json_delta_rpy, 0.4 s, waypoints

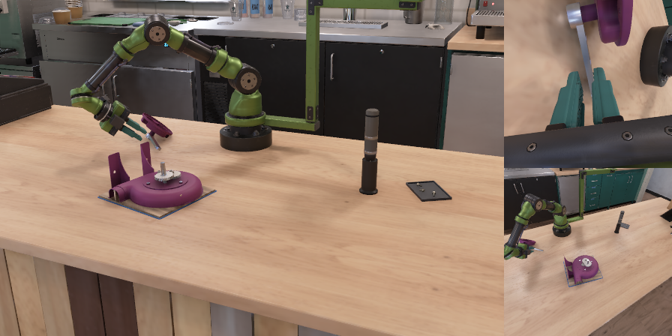R 165 -297 49, -58 50 -64, -43 47 77, 15. Camera 1647 825 614, -84 -41 -36, -43 90 -2

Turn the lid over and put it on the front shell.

{"arm": {"position": {"x": -23.4, "y": 22.5, "z": -25.4}}}
